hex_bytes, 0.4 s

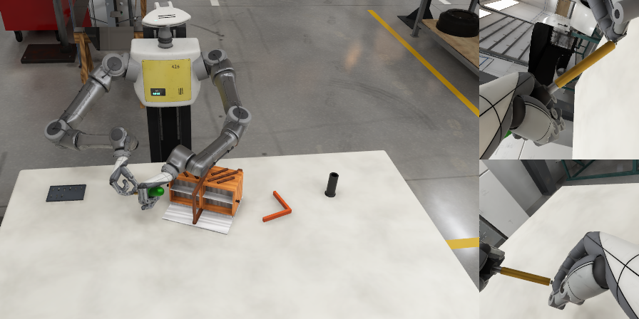R -343 1178 1325, 69 53 -49, -69 29 -66, 0, tips 19 45 122, 20 57 123, 7 47 74, -11 44 66. L -271 1152 1199, -3 72 -69, 87 37 34, 0, tips 22 -64 115, 22 -41 73, 6 -40 73, -10 -36 67. Base. Camera 1333, 3 60 80, 100 -5 0

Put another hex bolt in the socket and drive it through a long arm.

8127FA8067A08187CDFFF800800800800800800800800800800800800800800800800800800FFF800800800800800800800800800800800800800800800
